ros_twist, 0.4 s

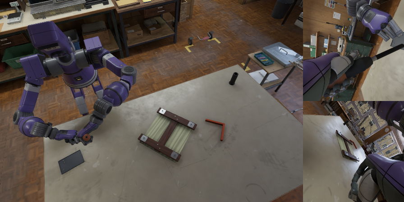R 546 -83 156, 38 19 -91, 10 96 25, 0, tips 17 40 106, 19 53 108, 7 44 64, -10 42 57. L 679 6 298, 65 -15 -75, 7 99 -13, 0, tips 65 -96 79, 21 -30 72, 5 -26 64, -11 -25 57. Base. Camera 1136 202 1119, -58 19 -79, 37 93 -5

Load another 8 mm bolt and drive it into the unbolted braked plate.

right_twist: {linear: {x: -0.014, y: 0.031, z: 0.008}, angular: {x: 0.20, y: -0.37, z: 0.59}}
right_gripper: {position: 0.000}
right_thumb: {thumb_x: 0.000, thumb_y: 0.000, thumb_z: 0.000}
right_index: {index_x: 0.000, index_y: 0.000, index_z: 0.000}
right_middle: {middle_x: 0.000, middle_y: 0.000, middle_z: 0.000}
right_ring: {ring_x: 0.000, ring_y: 0.000, ring_z: 0.000}
left_twist: {linear: {x: -0.002, y: -0.031, z: -0.015}, angular: {x: -0.05, y: 0.08, z: -0.05}}
left_gripper: {position: 0.000}
left_thumb: {thumb_x: 0.000, thumb_y: 0.000, thumb_z: 0.000}
left_index: {index_x: 0.000, index_y: 0.000, index_z: 0.000}
left_middle: {middle_x: 0.000, middle_y: 0.000, middle_z: 0.000}
left_ring: {ring_x: 0.000, ring_y: 0.000, ring_z: 0.000}
cmd_vel: {linear: {x: 0.000, y: 0.000}, angular: {z: 0.000}}
